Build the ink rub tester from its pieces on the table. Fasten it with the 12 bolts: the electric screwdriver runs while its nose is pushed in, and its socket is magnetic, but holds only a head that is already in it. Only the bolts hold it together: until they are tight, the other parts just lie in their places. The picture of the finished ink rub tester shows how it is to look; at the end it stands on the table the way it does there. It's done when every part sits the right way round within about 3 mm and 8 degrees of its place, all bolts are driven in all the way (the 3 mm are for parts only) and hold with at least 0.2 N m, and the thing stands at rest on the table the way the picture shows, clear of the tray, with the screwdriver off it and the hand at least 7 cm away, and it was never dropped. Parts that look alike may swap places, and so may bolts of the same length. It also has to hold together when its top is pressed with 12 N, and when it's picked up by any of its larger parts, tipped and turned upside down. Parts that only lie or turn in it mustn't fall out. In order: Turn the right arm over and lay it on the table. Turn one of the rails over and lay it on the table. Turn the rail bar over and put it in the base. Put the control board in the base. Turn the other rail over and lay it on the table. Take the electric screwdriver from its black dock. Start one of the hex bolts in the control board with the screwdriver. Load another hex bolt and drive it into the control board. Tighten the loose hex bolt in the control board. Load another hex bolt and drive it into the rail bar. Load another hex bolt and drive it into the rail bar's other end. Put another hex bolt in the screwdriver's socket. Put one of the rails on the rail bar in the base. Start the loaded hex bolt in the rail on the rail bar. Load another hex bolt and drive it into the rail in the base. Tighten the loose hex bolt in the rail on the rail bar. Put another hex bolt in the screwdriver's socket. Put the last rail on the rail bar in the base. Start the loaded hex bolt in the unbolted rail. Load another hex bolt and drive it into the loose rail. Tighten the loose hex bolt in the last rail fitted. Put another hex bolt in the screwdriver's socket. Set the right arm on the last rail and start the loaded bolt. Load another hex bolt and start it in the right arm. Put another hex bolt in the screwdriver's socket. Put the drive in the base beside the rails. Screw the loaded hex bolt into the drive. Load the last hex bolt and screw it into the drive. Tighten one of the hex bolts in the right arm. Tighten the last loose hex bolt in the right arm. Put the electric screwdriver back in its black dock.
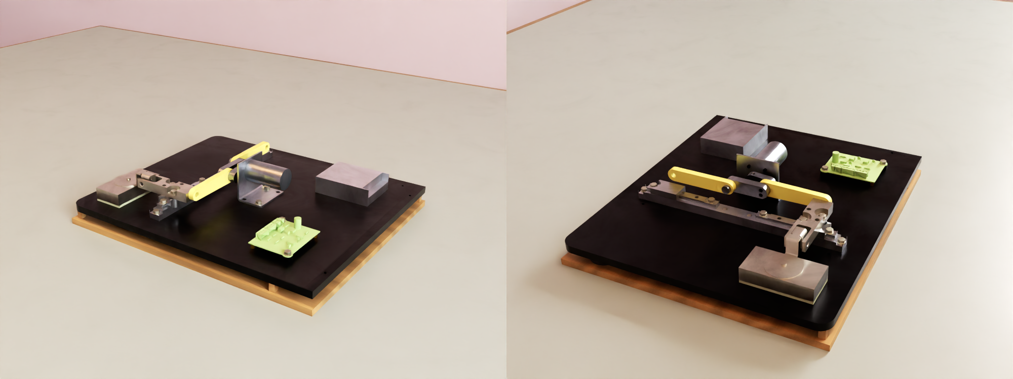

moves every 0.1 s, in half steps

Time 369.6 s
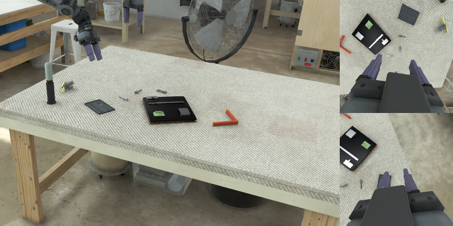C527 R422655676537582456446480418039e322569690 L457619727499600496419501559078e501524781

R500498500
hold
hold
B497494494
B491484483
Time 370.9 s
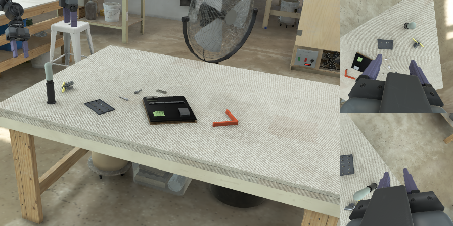C527 R330655671522582447424480438039e245568713 L380619709498600497441501581078e443524748

B475461457
B480469466
B486478476
B493489488
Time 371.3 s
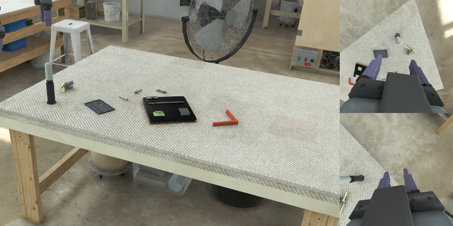C527 R303655676517582445418480446039e218568727 L355619709497600497449501586078e419524741

hold
hold
hold
hold
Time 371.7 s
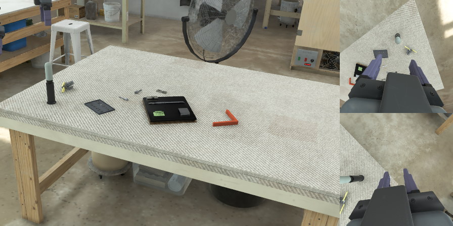C527 R304655676517582445418480446039e217569728 L356619709497600497449501586078e418524741

hold
hold
hold
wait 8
L500506500
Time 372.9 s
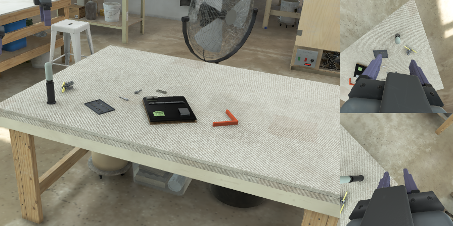C527 R303655676517582445418480446039e217569728 L356619709497600497449501586078e418524741

L498516499
L496534499
L496552499500500500504
L498572499
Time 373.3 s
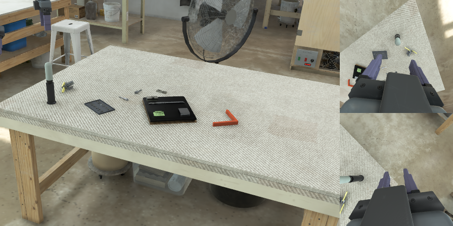C527 R303655676517582445418480446039e217569728 L355626708497600497449501586078e416529740

L499586497
L499594497500502500500e481554494
Re500500500 L501594496
L503584497
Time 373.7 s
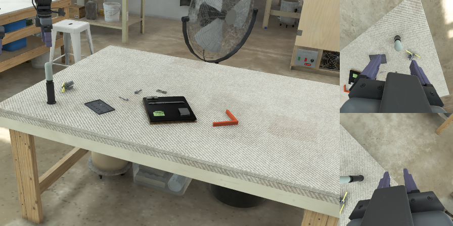C527 R303655676517582445418480446039e217569728 L355647708498600498450501586082e412541738

L503570497
L504554501498500499500
L502532501498500499503
L500516500
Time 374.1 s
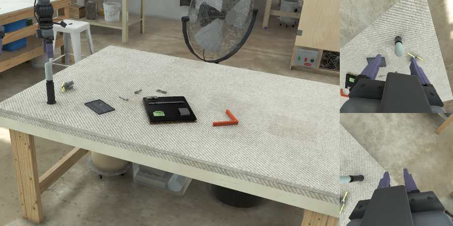C527 R303655676517582445418480446039e217569728 L356659708498600497450501586082e409548739

hold
L500500500
L500500500500500500496
hold
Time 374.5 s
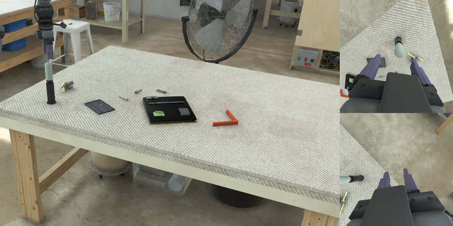C527 R303655676517582445418480446039e217569728 L356659708498600497450502586085e409549739

L500500500
L500500500500500500505
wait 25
L500502500500500500497
L497510501500500500507
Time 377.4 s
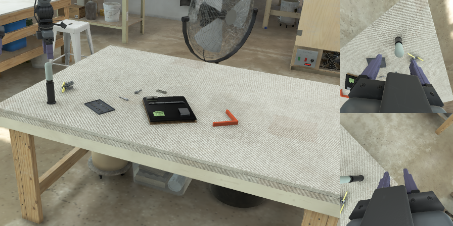C527 R303655676517582445418480446039e217569728 L356660708498600497450502586080e409549739

L494522504500500500490
L492538510500500500491
L494550511500500500482
L498562508
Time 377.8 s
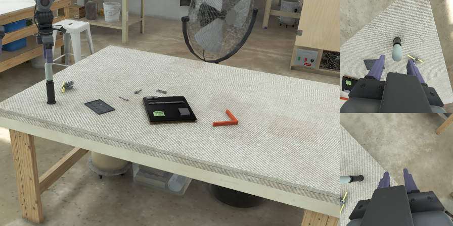C527 R303655676517582445418480446039e217569728 L355667709498600497450501586059e407554739

L499566502499500502492
L498566499
L499558497498500499497e480550515
L498546499
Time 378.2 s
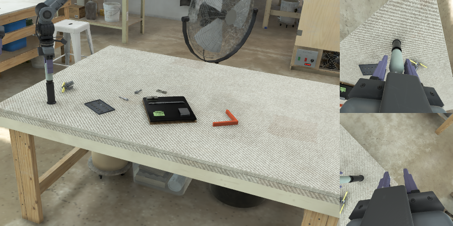C527 R303655675517582445418480446039e217568728 L354682709497600497450501586048e402565742

L501532503
L502522501500500500500
L500514500
hold
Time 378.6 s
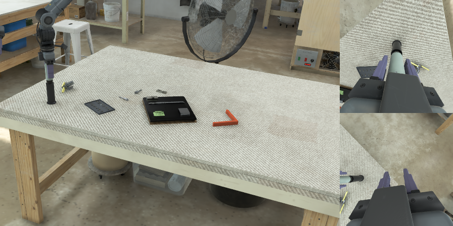C527 R303655676517582445418480446039e217568728 L354687710498600497450502586048e400569743

hold
L500500500500500500460
L500500500500500500460
L500500500500500500460
hold
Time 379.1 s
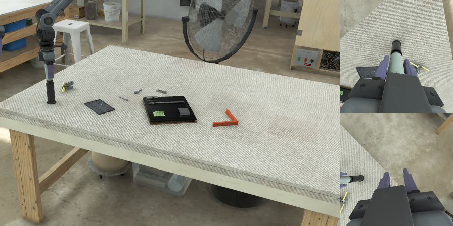C527 R303655676517582445418480446039e217568728 L354687710498600497450502586035e400570743

L500500500500500500465
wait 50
L500496500
L500486500
L501468498
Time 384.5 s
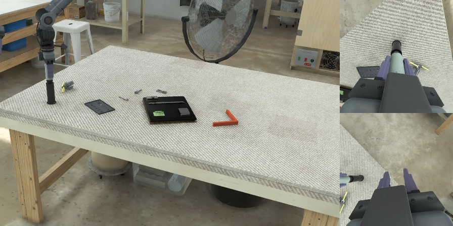C527 R303655676517582445418480446039e217568728 L354686710498600497450502586035e401569743

L501446496
L501430498
L500424500
L497426501
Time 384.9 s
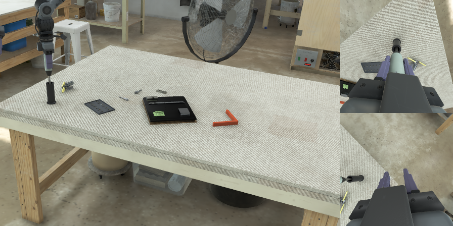C527 R303655676517582445418480446039e217568728 L354673710498600497450502586035e407561741

L496426501e520452490
L496426499
L496424499
L502428501
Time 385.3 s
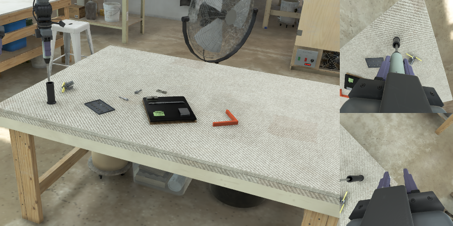C527 R303655676517582445418480446039e217569728 L353656710498600496450502586035e411551739

L510438501
L528452503e532464504
L563476508
L588496514
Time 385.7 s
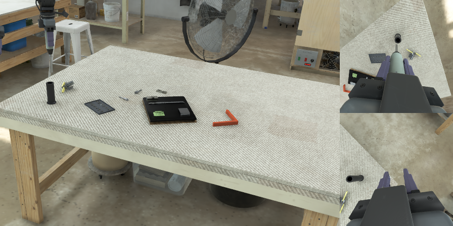C527 R303655676517582445418480446039e217569728 L360646711498600496450502586035e420543741

L601506518e579488534
L604506517
L602506516
L601504518
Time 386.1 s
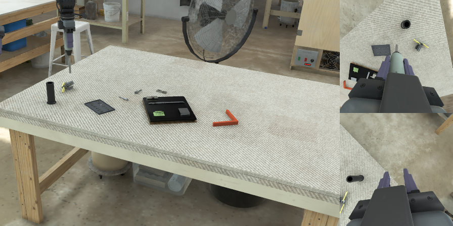C527 R303655676517582445418480446039e217569728 L383648715498600497450502586035e437541750

L599502518e564486548
L599500520
L603500521
L603504521e553488555
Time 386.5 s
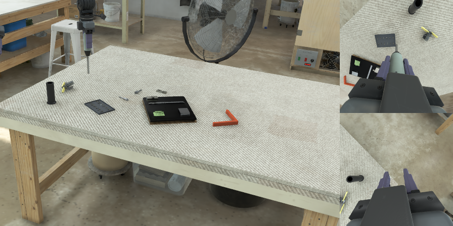C527 R303655676517582445418481446039e217568728 L406648719498600497450502586035e451539761

L593504518
L574504512
L550504508
L528502505
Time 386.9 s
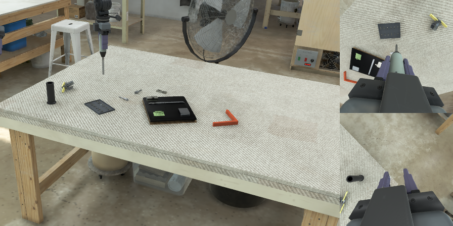C527 R303655676517582445418481446039e217568728 L422650722498600497450502586035e459538770

L512500502
hold
hold
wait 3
B502501502
